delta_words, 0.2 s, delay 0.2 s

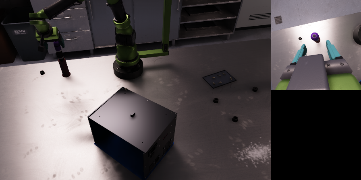R -423 606 977, -6 87 49, 99 0 12, 70. Camera 1587, -3 69 72, 100 4 0

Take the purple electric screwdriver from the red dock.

R down 5 away 2 tipaway 0
